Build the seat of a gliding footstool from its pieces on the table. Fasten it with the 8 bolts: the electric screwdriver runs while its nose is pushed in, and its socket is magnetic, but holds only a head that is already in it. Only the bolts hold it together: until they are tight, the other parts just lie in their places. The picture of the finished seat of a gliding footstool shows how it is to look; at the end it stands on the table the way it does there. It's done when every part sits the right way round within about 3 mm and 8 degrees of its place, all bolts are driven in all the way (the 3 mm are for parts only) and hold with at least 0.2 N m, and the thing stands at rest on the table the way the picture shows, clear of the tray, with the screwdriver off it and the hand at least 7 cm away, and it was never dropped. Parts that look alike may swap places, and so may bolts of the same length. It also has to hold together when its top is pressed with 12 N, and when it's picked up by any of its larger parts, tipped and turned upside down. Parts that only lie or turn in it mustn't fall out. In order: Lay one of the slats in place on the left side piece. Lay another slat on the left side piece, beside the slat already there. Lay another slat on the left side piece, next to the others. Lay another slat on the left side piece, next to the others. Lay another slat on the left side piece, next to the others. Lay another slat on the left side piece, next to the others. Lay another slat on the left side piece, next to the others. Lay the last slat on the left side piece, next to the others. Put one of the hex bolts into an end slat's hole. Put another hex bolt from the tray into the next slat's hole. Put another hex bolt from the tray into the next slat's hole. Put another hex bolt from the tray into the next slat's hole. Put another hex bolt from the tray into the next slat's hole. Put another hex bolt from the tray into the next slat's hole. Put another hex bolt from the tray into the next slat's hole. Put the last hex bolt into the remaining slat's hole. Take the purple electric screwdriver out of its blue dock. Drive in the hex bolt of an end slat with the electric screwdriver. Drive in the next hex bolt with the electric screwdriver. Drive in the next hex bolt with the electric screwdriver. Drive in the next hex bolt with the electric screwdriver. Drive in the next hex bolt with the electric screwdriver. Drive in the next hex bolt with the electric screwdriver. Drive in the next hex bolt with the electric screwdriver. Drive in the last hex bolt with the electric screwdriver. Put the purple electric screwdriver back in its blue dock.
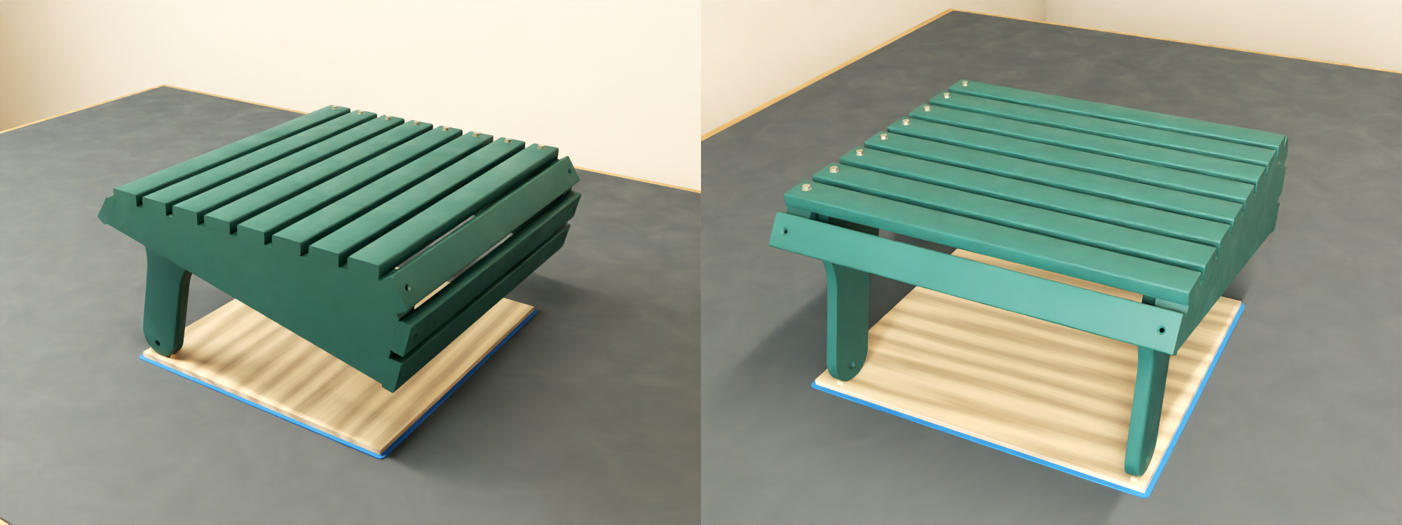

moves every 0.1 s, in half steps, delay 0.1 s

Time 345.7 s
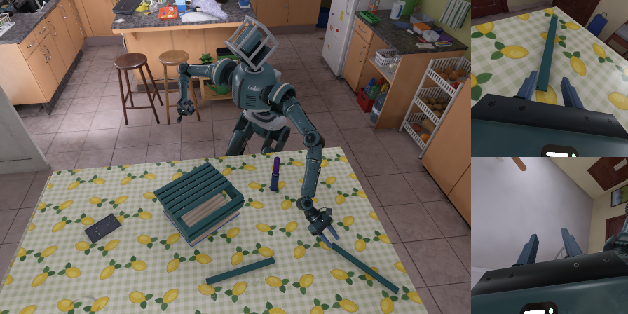C544 R433741612532431435572562469046e417745718 L609806431559556441430499429045e592738527

L523530497
L510528500
L502526500
L498518501
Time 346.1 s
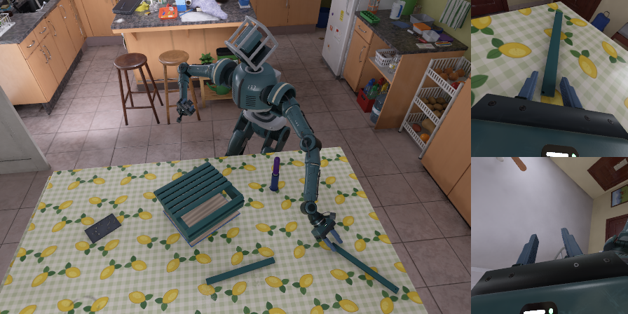C544 R433741612532431435572562469046e417745718 L613813430559556441430499429044e589743527

hold
L500502500
L500502500500500500460
L500502500500500500460
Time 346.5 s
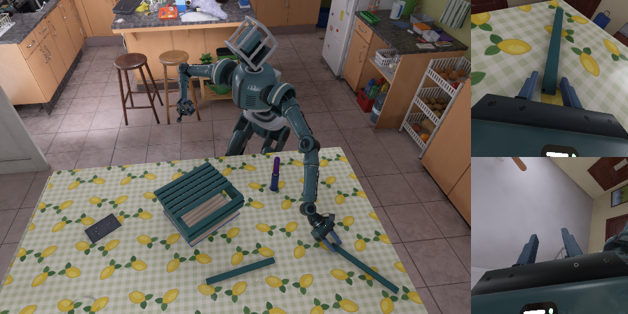C544 R433741613532431435572562469046e417745718 L613814430559556441430499429044e588745527

L498502500500500500461
hold
hold
hold
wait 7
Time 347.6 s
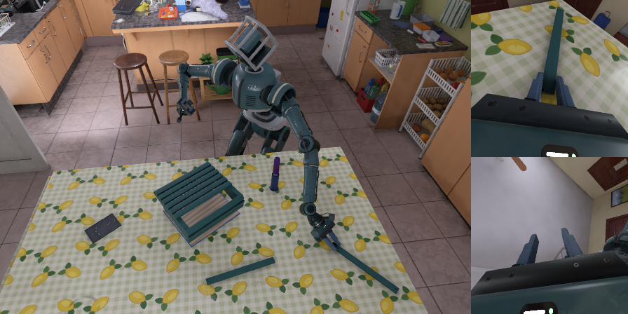C544 R433741613532431435572562469046e417745718 L613814431559555441430499429026e588745527

hold
hold
hold
hold
hold
hold
L500502500
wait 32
R500500498500500500503 L500500500
R501496494497504503500 L500486500
R501492486491510510500 L502466500
R503488478484516517495 L506442499
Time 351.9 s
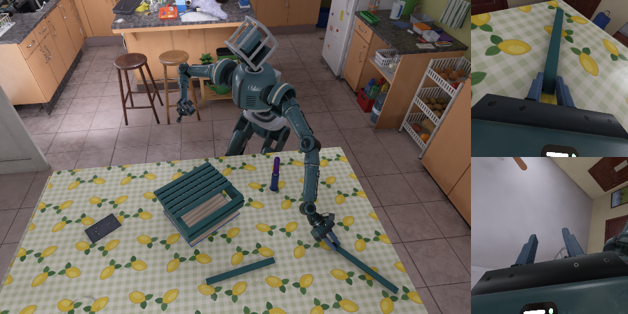C544 R433740611532430436570563466049e417746717 L613813431558556441430499429026e588744527

R507484471477524521500 L504430499
R509480463473528527500 L502414500
R506478458472530531500 L498400501
R506476456470532530500 L498394501
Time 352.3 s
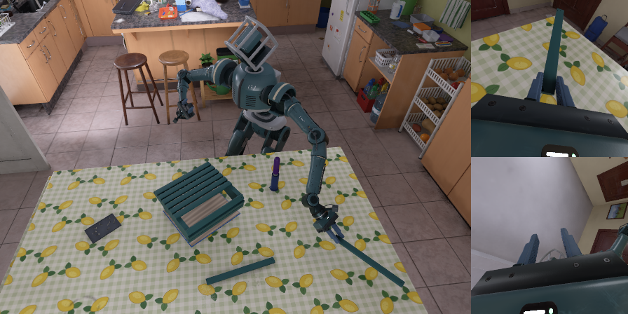C544 R434736604534425443550566444044e415753710 L613796431559556441430499429026e597735529

R506476454469532530500 L500396502
R509478453470532530500 L501396502
R509482453470532530500e496530437 L500396500
R510482455469532528500 L500396502
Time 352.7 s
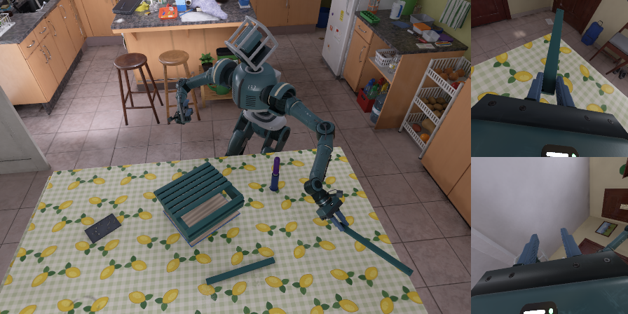C544 R435731594539422452518558421044e414762698 L613773431558556441430499429026e606728533

R510478457469530528500 L500398502
R510476457469530530500 L498398501e501476502
R510478457469530530500 L496394499
R510480457469530530500 L497394495
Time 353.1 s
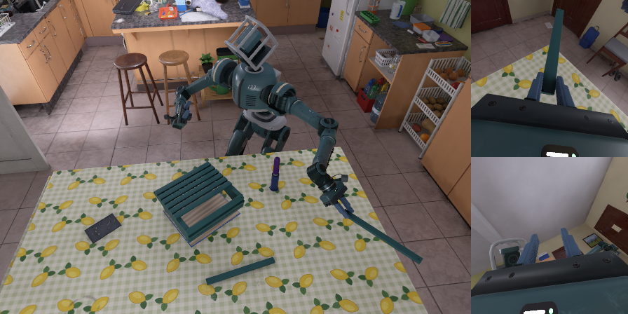C544 R437725585547420462487537408044e414767683 L613750432559556441430499429026e608724535

R508480457467530529500 L499400496
R508482457465528527500 L486404509504504499500
R510484455465528527500 L466410525510510500500
R510482457465526529500e504486429 L443436540524520501500
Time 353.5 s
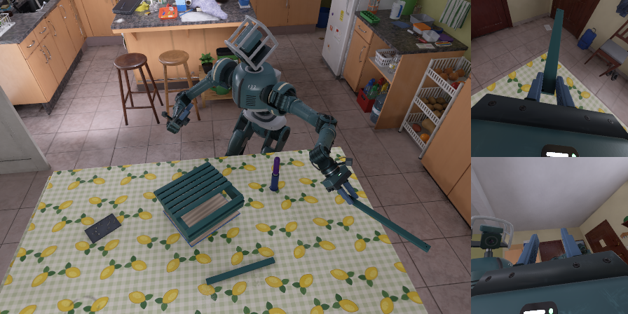C544 R439721576557423471462507408044e416769668 L610728433557558442428501431026e604719533

R510482457463526526500 L427468551542534504500e490472500
R509482459466524525500 L418490555550544507500
R510482465468520521500 L417500559547546509500
R516480475478512515500 L413508558545550510500
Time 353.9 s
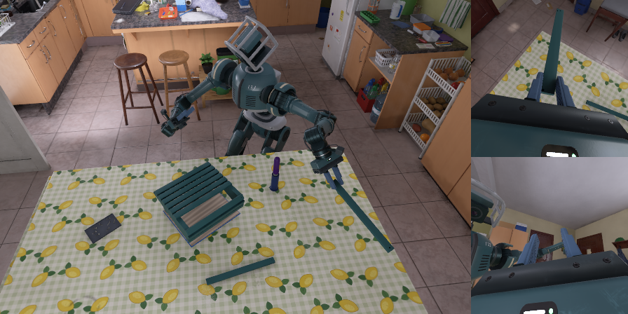C544 R441716567567429480447473419044e418766652 L594722444539577449412515455026e602713533

R524478483490506508500 L409508557542552512500
R525478491 L408506559538554515500
R520480494 L408504559535556516500
R511488496 L410504559532558520500
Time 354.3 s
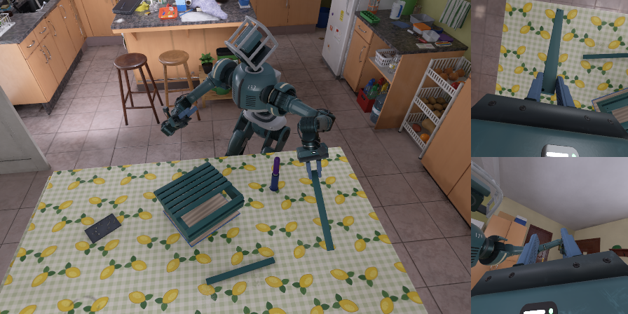C544 R446712564570431482446464424044e419763645 L574723458513593465401514498026e600711532

R504496499 L410506559528558521500e496496499
L412504562523558524500
L412500562520560527500
L414500562518560531500
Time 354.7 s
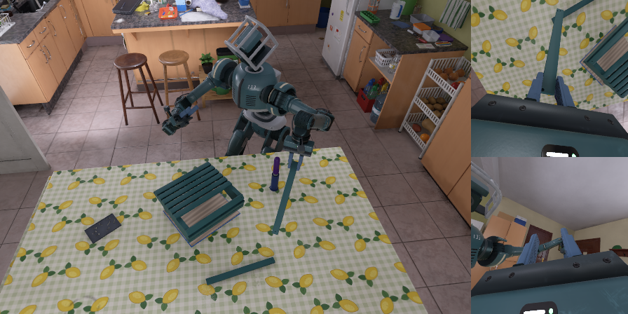C544 R447711564570431482446465424044e419763645 L555723471486598485410494543026e599710532

L413498566515558532500
L415500567510556535500
L414502562508556539500
L412502562505556540500
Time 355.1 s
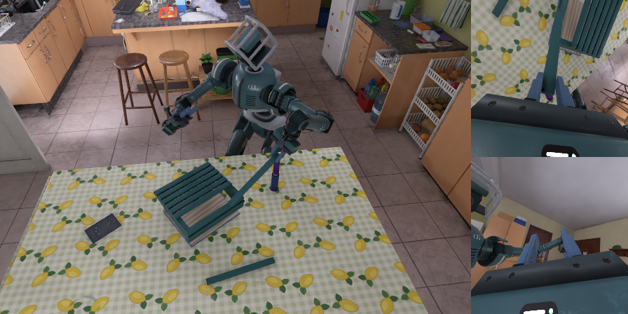C544 R447711564570431482446465424044e419763645 L537722486460592506441470575026e599713531

L409498565502554544500e502514499
L411494566499550547500
L414492562497546549500
L416494561494544552500
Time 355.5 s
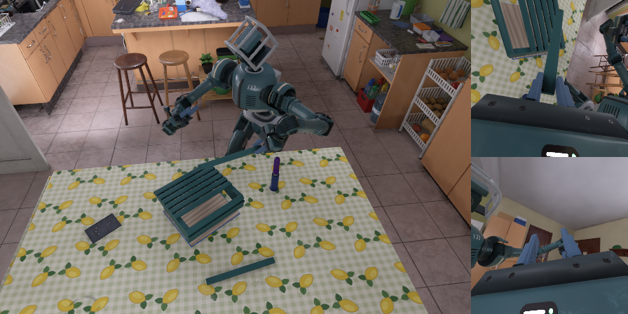C544 R447711564570431482446465424044e419763645 L518721500440575527488458590026e599717531

L417494565494542554500
L418492563491538555500
L417492559489536557500
L417496559488532561500e487520493
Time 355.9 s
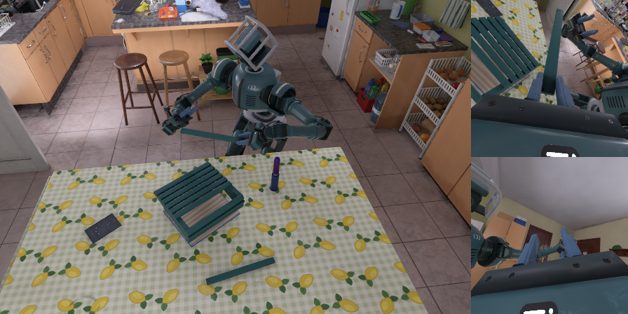C544 R447711564570431482446465424044e419763645 L501719514425550544532469590026e599721530

Re498496501 L419502559488528563500
L428518553486522562500
L439540543486518562500
L461562526486514562500
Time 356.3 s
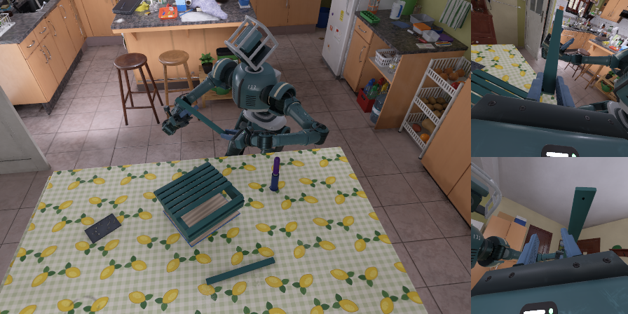C544 R447711564570431482446465424044e419762645 L485722527420519557558501582026e595727528

L484572509486510560500
L496562499489504549500
L500544498492502535500
L500524500494500519500
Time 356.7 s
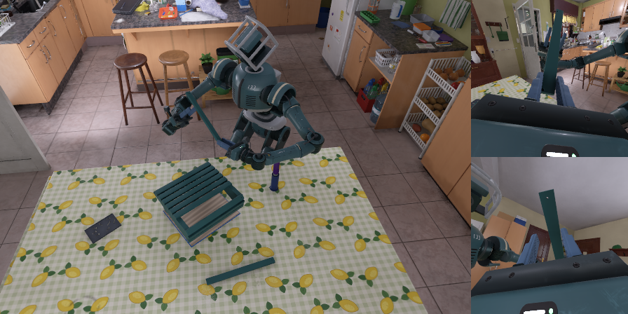C544 R447711563570431482446465424044e419762645 L482736529421492561556531576026e592740527

hold
hold
L500500500502500500500
hold
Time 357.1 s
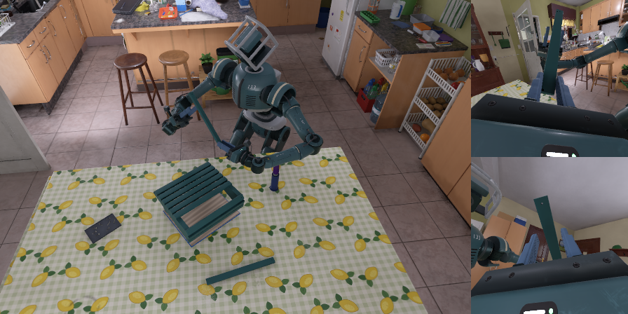C544 R447711564570431482446465424044e419762645 L482738529422489561554536576026e592742528

hold
hold
hold
Re489486502
Re480468506
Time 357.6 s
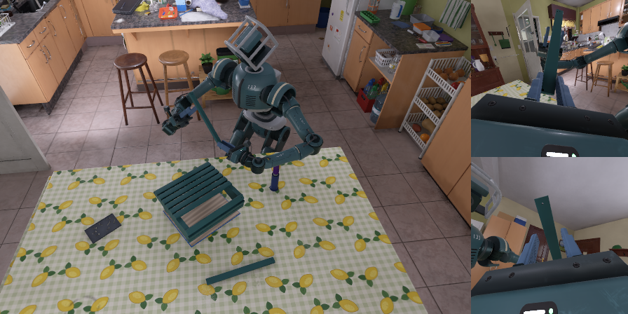C544 R447711563570431482446465424044e419762645 L482738528422489561554536576026e592743528

Re476456507
Re478454505
Re481454502
Re484452500
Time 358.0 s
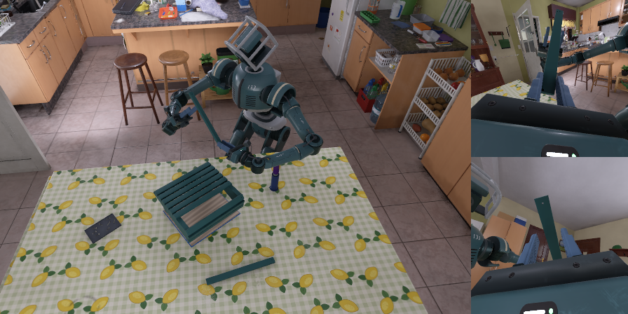C544 R447711563570431482446465424044e414754646 L482738529422489561554536576026e592743528

Re486452499
Re488452497
Re491452494
Re496450493
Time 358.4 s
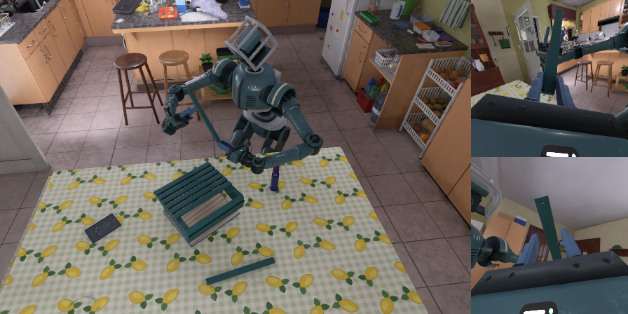C544 R447711564570431482446465424044e411744646 L482738528422489561555535576026e592743528

Re498450491
Re500458490
Le500506500
Re500494498
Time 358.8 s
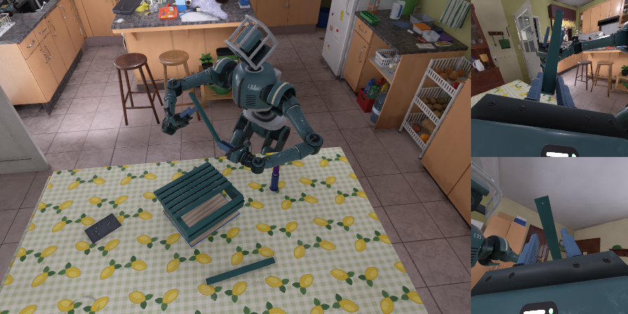C544 R447711563570431482446465424044e410733645 L482738528422489561554536576026e592742528

hold
hold
hold
L500500500
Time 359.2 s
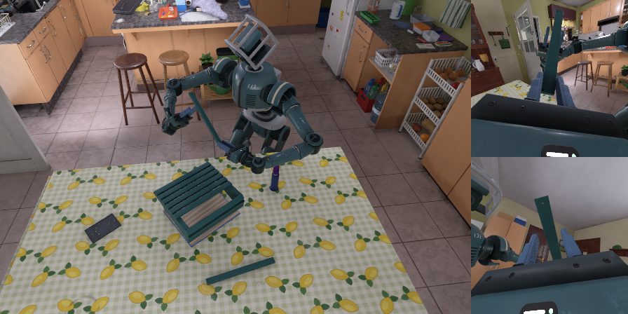C544 R447711564570431482446465424044e410733645 L482738529422489561554536576026e591742528

hold
B501499503
B503498510
B507495520
B511492532
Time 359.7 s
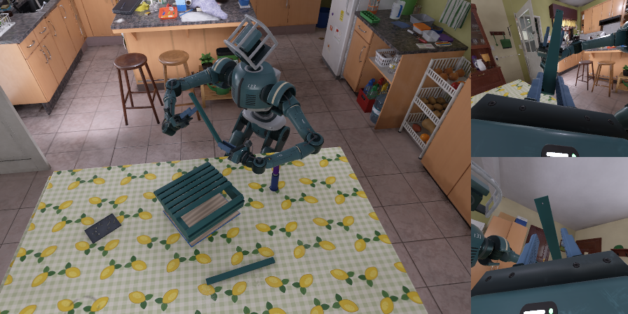C544 R448711562570431484447465423044e410733643 L483738527421489560553536577026e592742529

B515490542
B518488551
B520486559
B522484566
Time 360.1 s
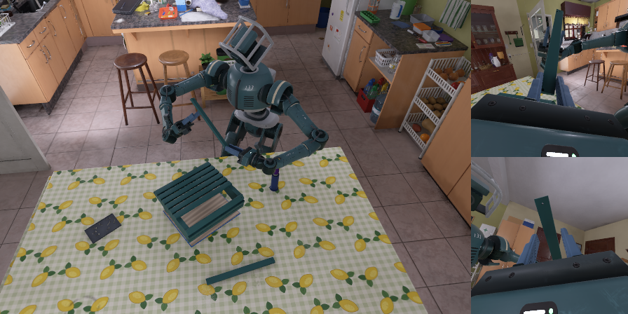C544 R452711549572431493458465416044e404733626 L492738520413489548542536584026e599742535

B524484571
B526483575
B527482577
B528482578
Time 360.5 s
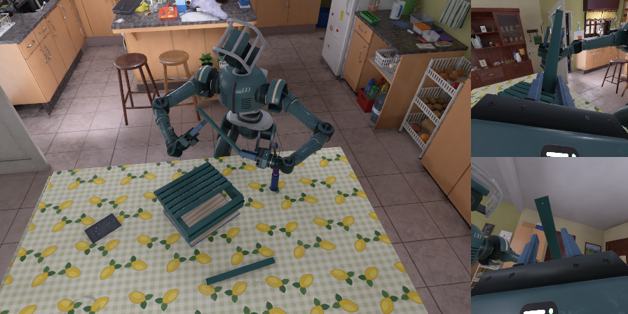C544 R463711530572431509478465409044e399733596 L508738511405489528522536591026e609742549

B527483577
B526483575
B524484571
B523485565
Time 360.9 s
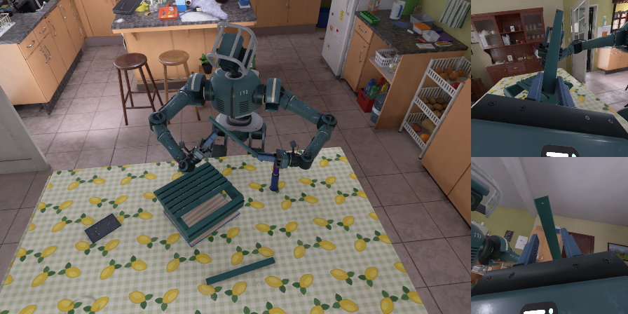C544 R479711514567431526500465406044e401733563 L527738505401489505501536593026e617742566

B520486558
B517488550
B514490542
B511493532
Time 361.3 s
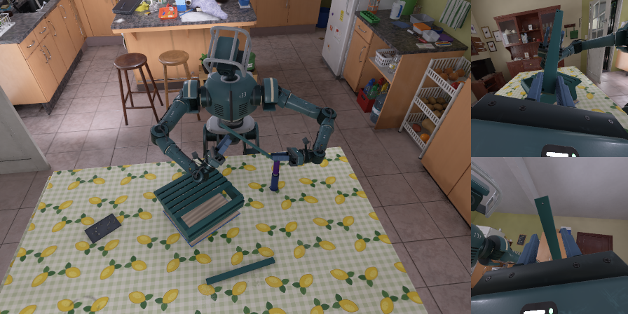C544 R492711504562431537515465408044e408733538 L541738504401489488485536592026e620742580

B507495521
B503498510
hold
hold
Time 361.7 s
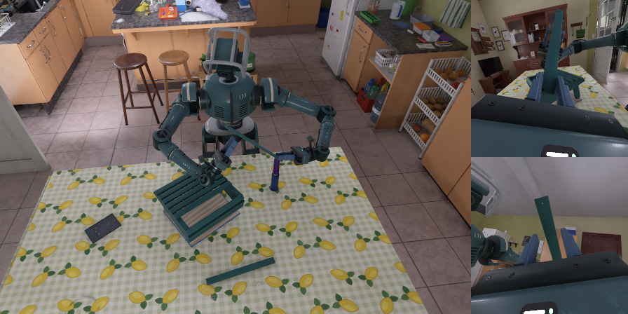C544 R497711502560431540520465409044e412733528 L546738504402489483480536591026e620742585

hold
hold
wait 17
R505490505
R512480511
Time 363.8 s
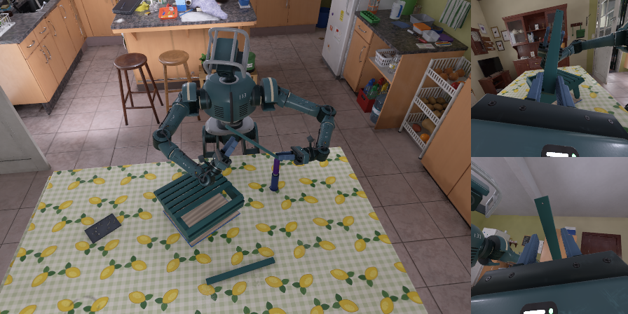C544 R497711502560431540520465409044e412733529 L546738504402489483480536591026e620742585

R513476513499500498500
R512480511
R512482509
R510484509
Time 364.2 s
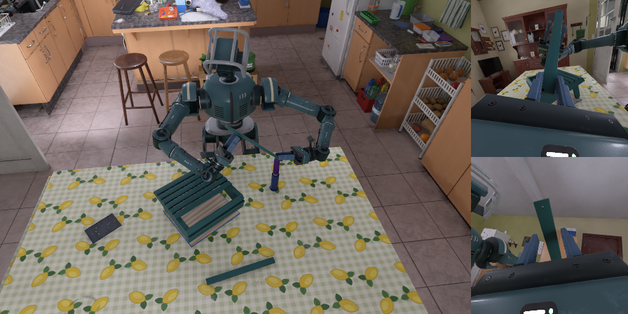C544 R500706504559430541520464409044e413731528 L546738504402489483480536591026e620742585

R506490508
hold
hold
R500500500500500500460
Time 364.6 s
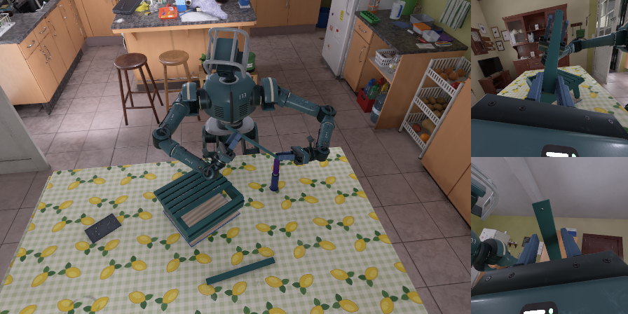C544 R501704506559430541520464409044e413730528 L546738504402489483480536591026e620742585

R500500500500500500460
R500500500500500500460
hold
hold
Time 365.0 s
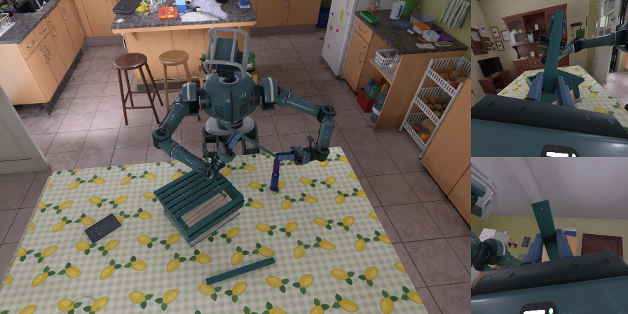C544 R501704506559430541520464409026e413730528 L546738504402489483480536591026e620742585

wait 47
L500500500501498502520
L500500500500500500500
hold
hold
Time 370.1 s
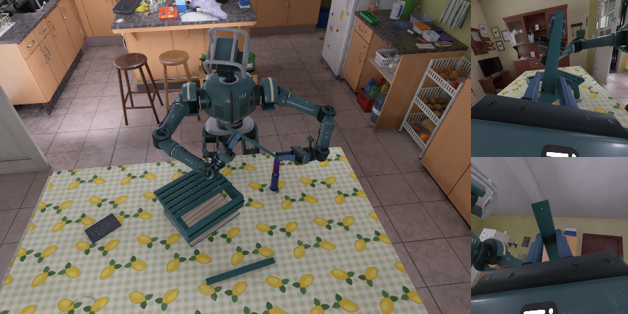C544 R501704506559431541520464409025e413730528 L546738504402489483480536591037e620742585

hold
R493506496 L508500502
R483518492500500500500 L519502504
R486522497491494510500 L531504507
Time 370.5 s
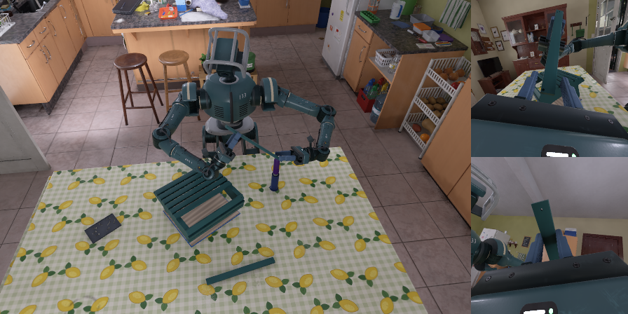C544 R501705505559431541520464409025e412731528 L547738504402489483480536591046e620742585

R500516510481484522500e513466495 L541504507
R510510521470476534500 L541504509e507494516
R513510525463472545500e532434493 L531504507
R510510519462474551500 L516504502
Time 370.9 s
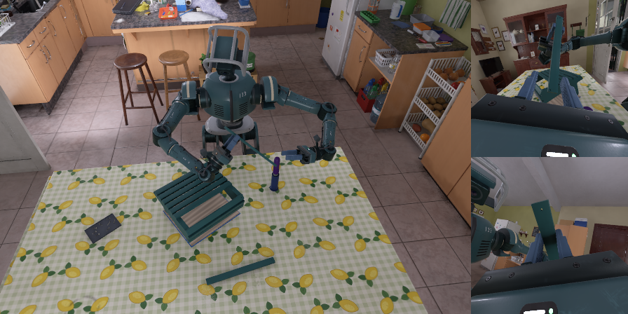C544 R500708507564447556536457417025e414725528 L555739506402489483480536591046e621740589

R505506513461476553500
R503512507463482555500 L500500502
R498512500462488557500e545430508
R494512490462492557500
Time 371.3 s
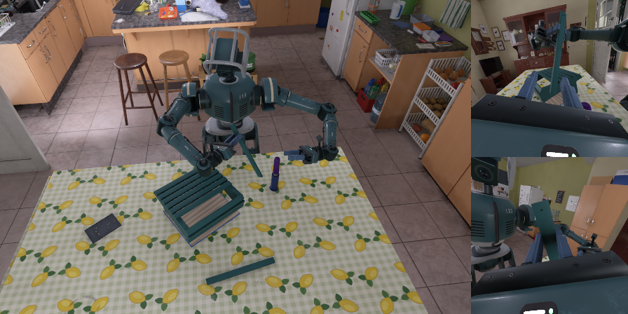C544 R502710510565493576567458439025e423710528 L557739506402489483480536591046e622741589

R491512484462496557500
R487520476462502559500
R482530469460506557500
R480552461461510555500
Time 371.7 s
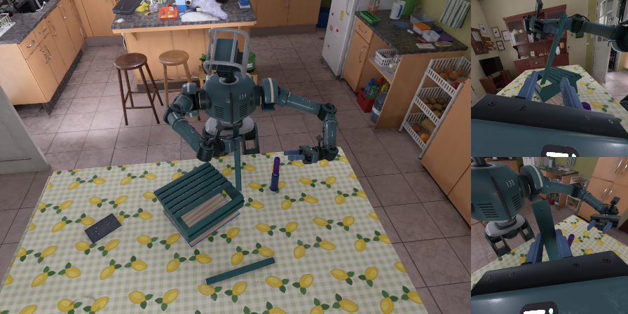C544 R501713507554543572584477451025e433698531 L557739506402489483480536591046e622741589

R480576452461514555500
R477590448459518552500e505482505
R475594447458522550500e489488504
R475596447457524543500 L500500500
